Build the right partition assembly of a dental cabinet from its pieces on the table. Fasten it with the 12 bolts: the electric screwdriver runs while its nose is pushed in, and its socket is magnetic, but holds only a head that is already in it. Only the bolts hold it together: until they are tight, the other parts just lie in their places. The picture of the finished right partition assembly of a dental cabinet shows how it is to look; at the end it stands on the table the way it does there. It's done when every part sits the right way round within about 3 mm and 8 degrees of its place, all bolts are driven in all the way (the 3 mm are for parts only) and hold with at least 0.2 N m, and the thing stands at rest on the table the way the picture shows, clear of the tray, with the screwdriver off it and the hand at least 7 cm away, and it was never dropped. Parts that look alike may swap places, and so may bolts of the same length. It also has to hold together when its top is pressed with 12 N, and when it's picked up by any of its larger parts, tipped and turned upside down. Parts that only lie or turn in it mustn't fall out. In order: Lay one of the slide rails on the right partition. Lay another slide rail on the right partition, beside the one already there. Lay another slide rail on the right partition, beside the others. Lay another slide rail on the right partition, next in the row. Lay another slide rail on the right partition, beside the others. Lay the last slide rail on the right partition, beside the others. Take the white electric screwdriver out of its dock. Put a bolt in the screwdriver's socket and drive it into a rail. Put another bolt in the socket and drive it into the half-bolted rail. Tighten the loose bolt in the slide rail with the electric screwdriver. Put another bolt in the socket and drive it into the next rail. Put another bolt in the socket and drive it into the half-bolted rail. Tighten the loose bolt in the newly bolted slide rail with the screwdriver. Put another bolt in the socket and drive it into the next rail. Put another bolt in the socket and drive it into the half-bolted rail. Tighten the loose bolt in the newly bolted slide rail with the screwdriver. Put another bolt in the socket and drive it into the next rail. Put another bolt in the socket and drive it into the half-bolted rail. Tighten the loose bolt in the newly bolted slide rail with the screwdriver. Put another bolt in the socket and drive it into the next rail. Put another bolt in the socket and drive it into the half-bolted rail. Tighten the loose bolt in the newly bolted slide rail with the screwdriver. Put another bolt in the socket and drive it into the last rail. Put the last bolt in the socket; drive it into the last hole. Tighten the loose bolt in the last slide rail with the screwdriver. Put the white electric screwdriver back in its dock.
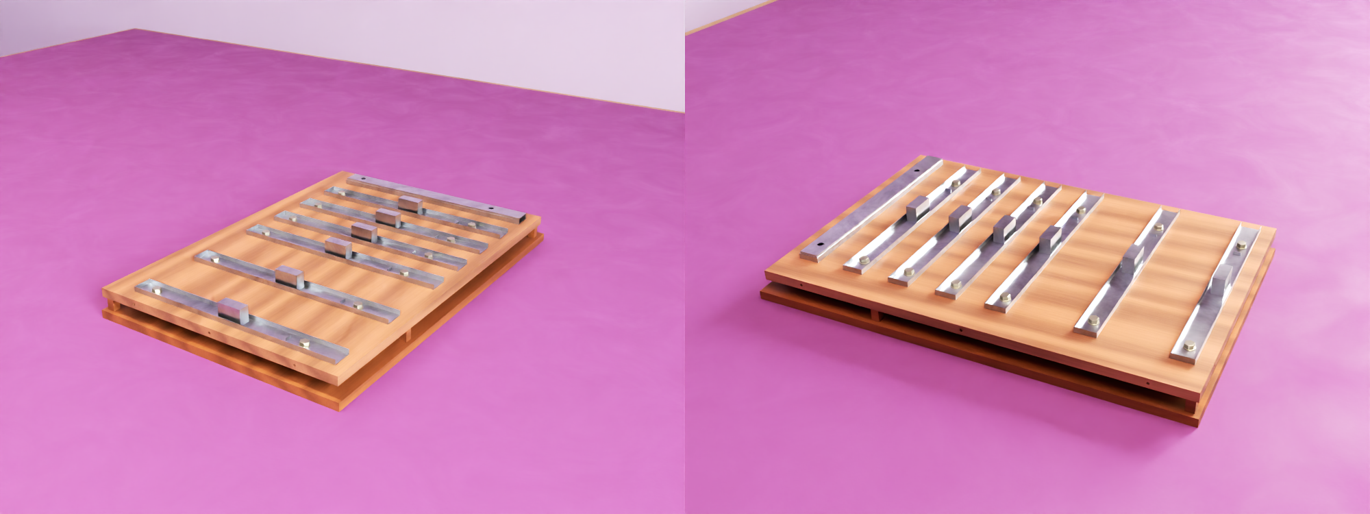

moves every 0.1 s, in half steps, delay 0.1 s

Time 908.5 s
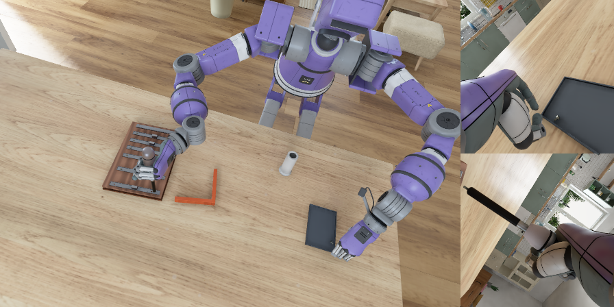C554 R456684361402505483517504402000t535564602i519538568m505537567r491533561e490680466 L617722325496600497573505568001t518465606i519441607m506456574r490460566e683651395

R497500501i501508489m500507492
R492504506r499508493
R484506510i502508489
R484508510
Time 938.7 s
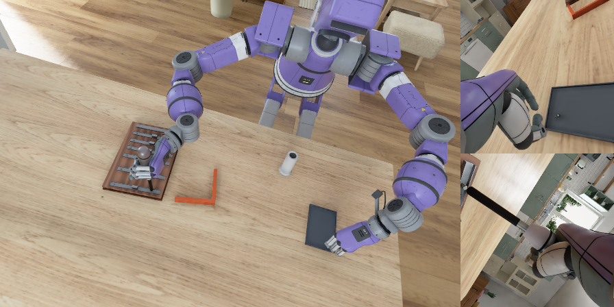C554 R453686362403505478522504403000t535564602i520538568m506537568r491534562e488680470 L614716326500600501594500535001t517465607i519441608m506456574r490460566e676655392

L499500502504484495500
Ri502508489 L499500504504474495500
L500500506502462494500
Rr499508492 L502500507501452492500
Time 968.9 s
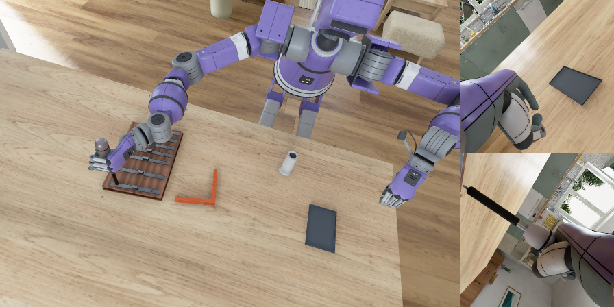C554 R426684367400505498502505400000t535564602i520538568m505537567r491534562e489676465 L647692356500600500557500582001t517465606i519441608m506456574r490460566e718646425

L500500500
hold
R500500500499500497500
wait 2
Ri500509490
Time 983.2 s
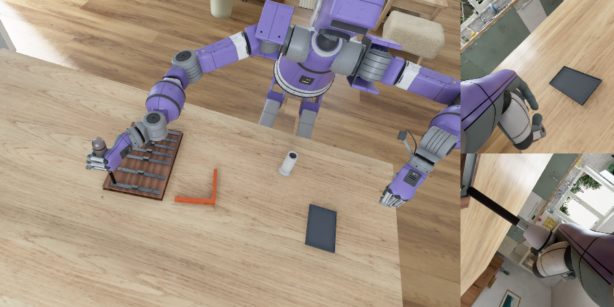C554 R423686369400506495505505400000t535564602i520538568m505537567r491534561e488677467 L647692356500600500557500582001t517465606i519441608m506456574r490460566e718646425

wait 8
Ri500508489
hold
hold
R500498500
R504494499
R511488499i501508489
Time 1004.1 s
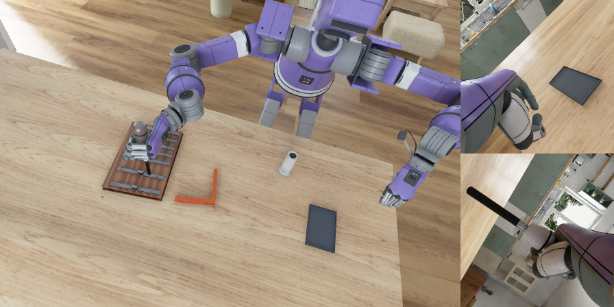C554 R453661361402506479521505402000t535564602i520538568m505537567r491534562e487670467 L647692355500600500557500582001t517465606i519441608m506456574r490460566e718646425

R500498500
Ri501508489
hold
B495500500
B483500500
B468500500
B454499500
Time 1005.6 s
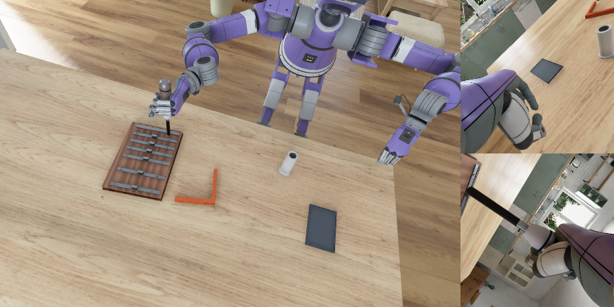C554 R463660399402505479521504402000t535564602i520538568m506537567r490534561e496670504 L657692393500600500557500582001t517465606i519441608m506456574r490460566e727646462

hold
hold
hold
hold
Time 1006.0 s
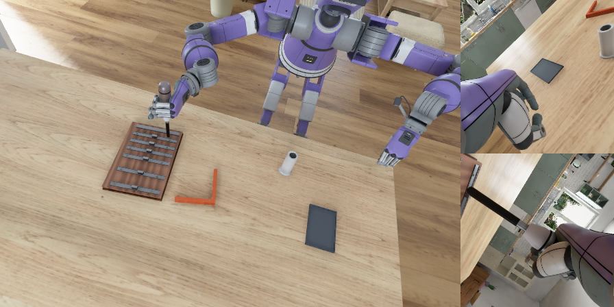C554 R463661398402505479521505402000t535564602i520538568m505537567r490534561e496670503 L657692392500600500557500582001t517465606i519441608m506456574r490460566e727646461

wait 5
Ri500508489
hold
R504498501
R510500501501498498500
R525500502501496498500
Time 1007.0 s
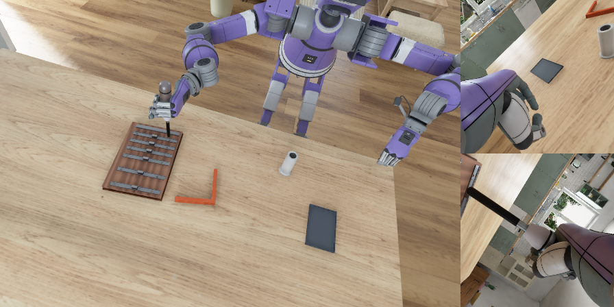C554 R464661398402505479522505402000t535564602i520538568m505537567r490534561e496670504 L657692392500600500557500582001t517465606i519441608m506456574r490460566e727646461

R548498501501492498500
R573498503500490500500i501508489
R593500505500486500500r500508494
R601502506501484498500
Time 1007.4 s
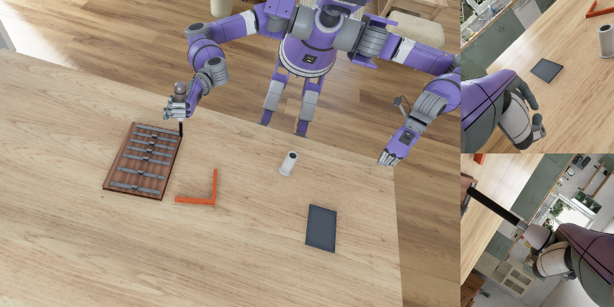C554 R481661399405505470531505405000t535564602i520538568m505537567r491534562e496672504 L657692392500600500557500582001t517465606i519441608m506456574r490460566e727646461

R608500506501484498500
R609498507501484498500e507506485
R604498509499484497500
R602498509499484497500i502508489
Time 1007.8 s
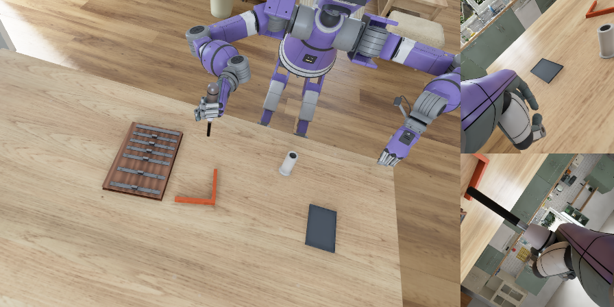C554 R502661400409505459541504409000t535564602i520538568m505537567r491534562e498674502 L657692392500600500557500582001t517465606i519441608m506456574r490460566e727646461

R604498505501484498500
R606496505501484498500r499508493
R608496506500484500500e522510459
R605498507500484500500
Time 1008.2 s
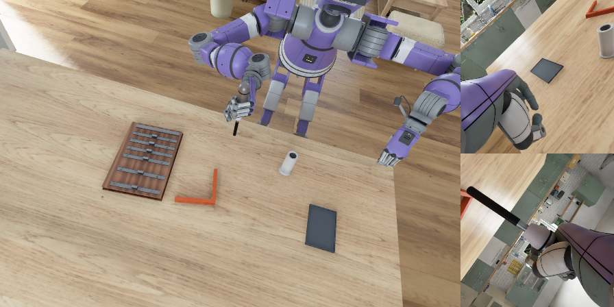C554 R524661401414505449552504414000t535564602i520538568m506537567r491534562e502677495 L657692392500600500557500582001t517465606i519441608m506456574r490460566e727646461

R604500505501484498500
R602500504501484498500
R603498507501484498500
R602498509501484498500i501508489e543508447
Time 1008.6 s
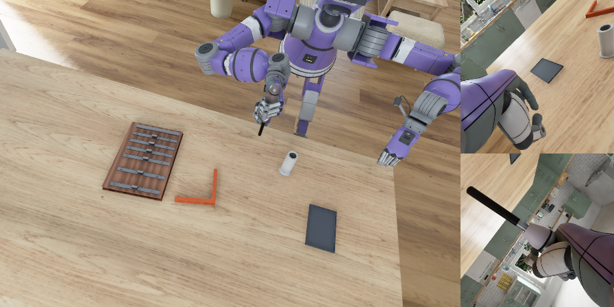C554 R547661402421505439562504421000t535564602i520538568m506537567r491534562e510681484 L657692392500600500557500582001t517465606i519441608m506456574r490460566e727646461

R604500509503484499500
R602502510501484498500
R605504507501484498500
R599508505502486501500
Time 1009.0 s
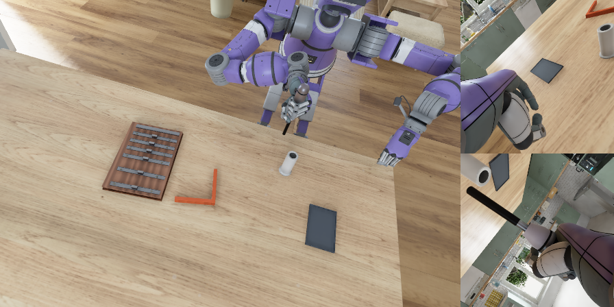C554 R570661403429506430571504429000t535564602i520538568m506537567r491534562e521683473 L657692392500600500557500582001t517465606i519441608m506456574r490460566e727646461

R586506507500486500500e550504464
R567506507501488498500
R545504504501492498500
R523502501i500508489
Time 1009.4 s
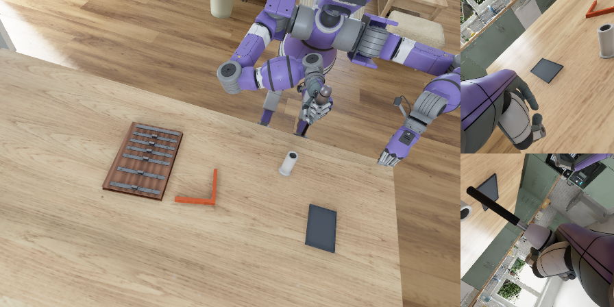C554 R585663404435505424576504435000t535564602i520538568m506537567r491534562e531684467 L657692392500600500557500582001t517465606i519441608m506456574r490460566e727646461

R508500503
hold
hold
hold
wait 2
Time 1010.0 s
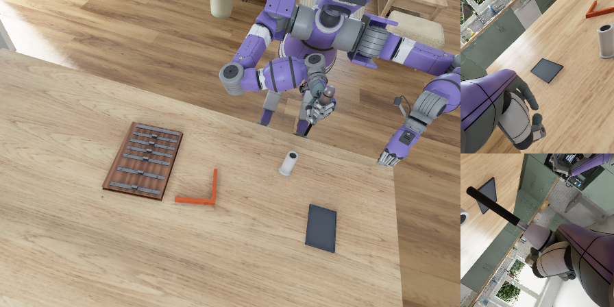C554 R586663405435505424576504436000t535564602i520538568m505537568r491534562e531685467 L657692392500600500557500582001t517465606i519441608m506456574r490460566e727646461

Ri501508488
hold
hold
hold
hold
hold
Ri502508489m500507493
hold
hold
hold
Ri501508489
hold
Rm500507492
hold
Rr499508492
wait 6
Rr500508493
hold
hold
Ri500508489
Rr499508493
R497500495
R494502487
R485502476
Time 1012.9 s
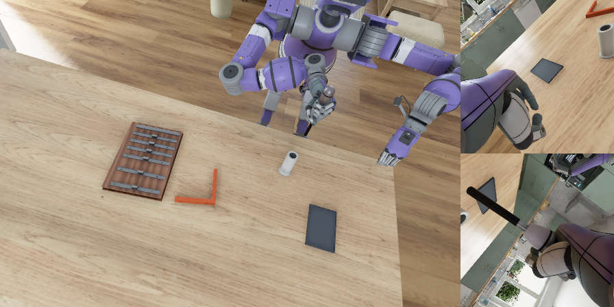C554 R585663404435505424576504436000t535564602i520538568m506537567r491534561e531685467 L657692392500600500557500582001t517465606i519441608m506456574r490460566e727646461

R476502465
R470502456
R469502454i501508489m499507492
R470502456e479488508
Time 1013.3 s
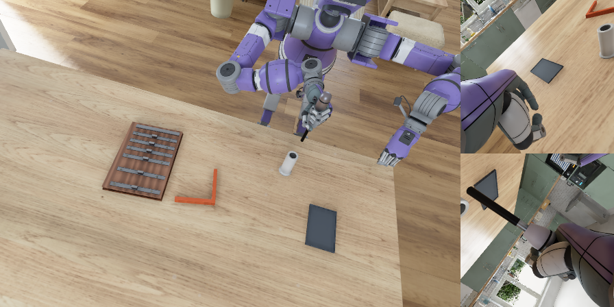C554 R580664396435505424576504435000t535564602i520538568m505537567r491534561e527684469 L657692392500600500557500582001t517465606i519441608m506456574r490460566e727646461

R471504459
R478508465m500507492
R485512476
R493512489
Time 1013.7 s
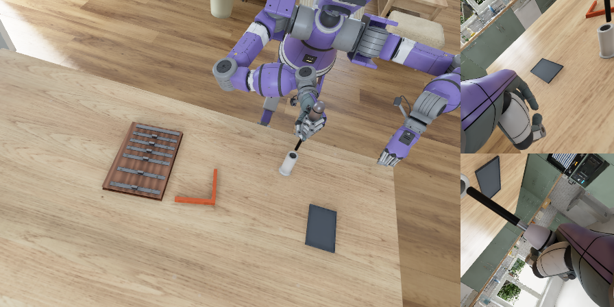C554 R575665387435505424576504435000t535564602i520538568m505537567r491534561e525683470 L657692392500600500557500582001t517465606i519441608m506456574r490460566e727646461

R499508496i502508490r499508494
R501504498
hold
hold
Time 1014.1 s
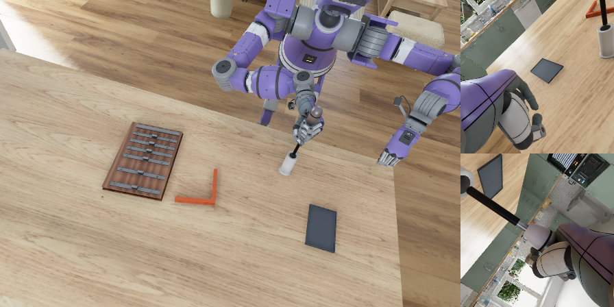C554 R574667386435505424576504436000t535564602i520538568m505537567r490534562e525684471 L657692392500600500557500582001t517465606i519441608m506456574r490460566e727646461

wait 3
R499502502m501507492
R500506500i501508489
R500510500
R502510501
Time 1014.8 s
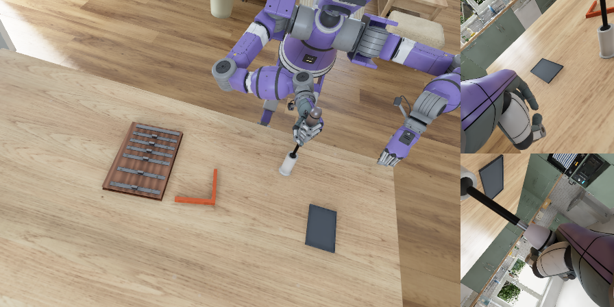C554 R574669386435505424576504436000t535564602i520538568m506537567r490534562e525685471 L657692392500600500557500582001t517465606i519441608m506456574r490460566e727646461

R500508500
R500506500r500508493
R500508500m500507491
R500508500
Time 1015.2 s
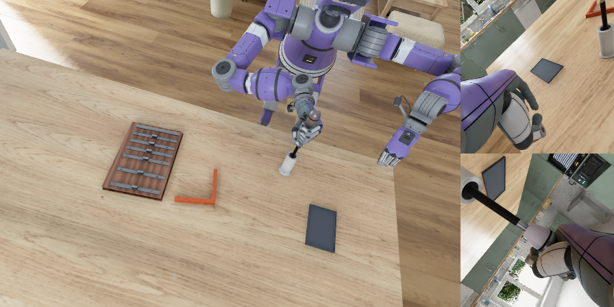C554 R574670386435505424576504436000t535564602i520538568m506537567r491534562e525686472 L657692392500600500557500582001t517465606i519441608m506456574r490460566e727646461

R500508500r499508493
R499506502m499507492
R501504503
Ri500508489
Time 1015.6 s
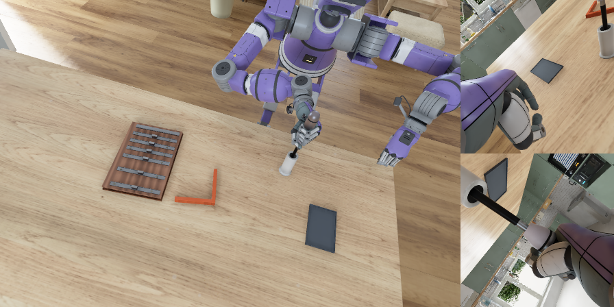C554 R574672386435505424576504436000t535564602i520538568m505537567r491534562e524687472 L657692392500600500557500582001t517465606i519441608m506456574r490460566e727646461

hold
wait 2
R500500500
R500506500i501508489
R498518499
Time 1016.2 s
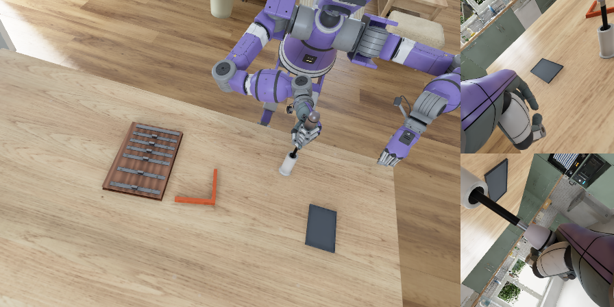C554 R574673386435505424576504436000t535564602i520538568m505537567r491534562e525687472 L657692392500600500557500582001t517465606i519441608m506456574r490460566e727646461

R501534498502498501500m500507492
R503546499
R502552501e499520516
R499552502m501507492
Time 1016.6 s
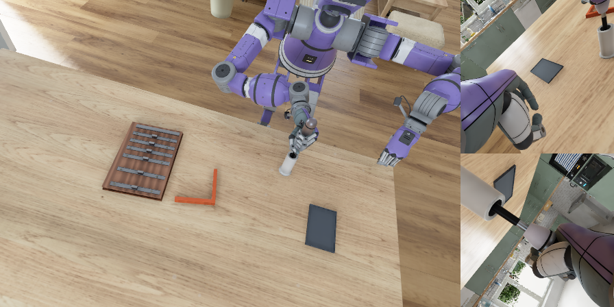C554 R575683386436505423577505436000t535564602i520538568m505537567r491534562e525691475 L657692392500600500557500582001t517465606i519441608m506456574r490460566e727646461

R499542502i502508489
R500530500
R500512500
hold
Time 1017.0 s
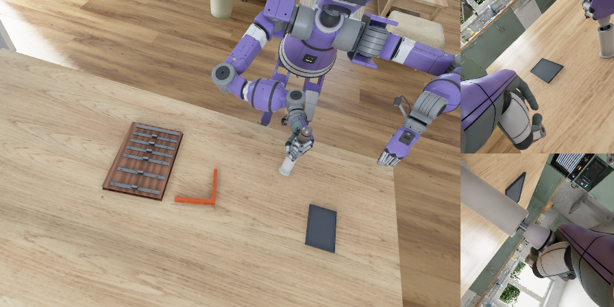C554 R574689386436505423577505436000t535564602i520538568m506537567r491534562e525694478 L657692392500600500557500582001t517465606i519441608m506456574r490460566e727646461

hold
hold
Rm500507492
Ri501508489
hold
Rm499507492
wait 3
R502504501
R503508499
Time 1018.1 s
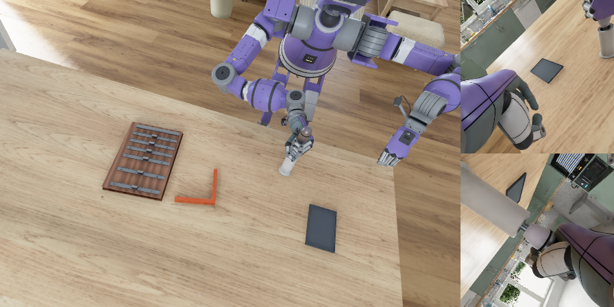C554 R575689386436505423577505436000t535564602i520538568m505537567r491534562e525694478 L657692392500600500557500582001t517465606i519441608m506456574r490460566e727646461

R501510498
R501508498
R501508498
R501508498
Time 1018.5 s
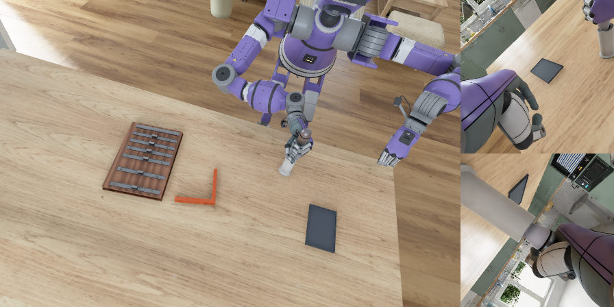C554 R575691386436505423577505436000t535564602i520538568m505537567r491534562e525695478 L657692392500600500557500582001t517465606i519441608m506456574r490460566e727646461

R500508500i500508489
R500498500m500507492
R501494498
hold
